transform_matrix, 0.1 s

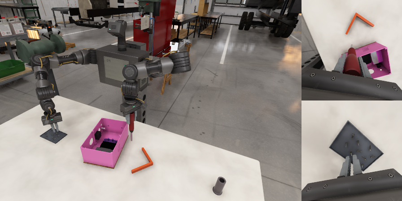R 558 -225 34, 0 0 -100, 81 -59 0, 9. L 440 308 238, -1 -1 -100, 94 -35 -1, 35. Base. Camera 1080 709 838, -78 -35 -53, -43 90 4
right matrix: 0.591 0.807 0.000 0.558 0.807 -0.591 0.000 -0.225 0.000 0.000 -1.000 0.034; gripper: 0.009
left matrix: 0.349 0.937 -0.009 0.440 0.937 -0.349 -0.007 0.308 -0.010 -0.006 -1.000 0.238; gripper: 0.035
base: 0.000 0.000 0.000

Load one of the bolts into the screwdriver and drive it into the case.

right matrix: 0.587 0.809 0.000 0.557 0.809 -0.587 0.000 -0.226 0.000 0.000 -1.000 0.023
left matrix: 0.349 0.937 -0.009 0.439 0.937 -0.349 -0.007 0.308 -0.010 -0.006 -1.000 0.239; gripper: 0.022
